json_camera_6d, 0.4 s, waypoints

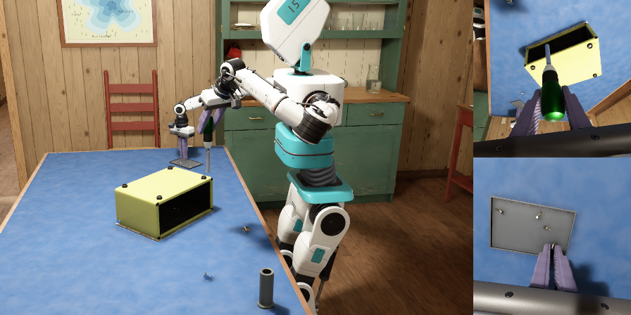R -270 -3 2483, 2 93 36, -79 -21 58, 8. L -102 -98 1628, -36 64 68, -78 20 -59, 38. Base. Camera 829, 1 -95 -33
{"right": {"position": [-0.270, -0.003, 2.483], "rotation": [-0.619, 0.298, -0.727, -0.785, -0.205, 0.584], "gripper": 0.008}, "left": {"position": [-0.102, -0.098, 1.628], "rotation": [0.516, 0.740, -0.431, -0.779, 0.197, -0.595], "gripper": 0.038}, "base": [0.000, 0.000, 0.000]}

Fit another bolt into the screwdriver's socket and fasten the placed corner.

{"right": {"position": [-0.271, 0.001, 2.484], "rotation": [-0.618, 0.298, -0.728, -0.786, -0.206, 0.583], "gripper": 0.009}, "left": {"position": [-0.102, -0.100, 1.627], "rotation": [0.516, 0.741, -0.430, -0.779, 0.197, -0.595], "gripper": 0.000}, "base": [0.000, 0.000, 0.000]}
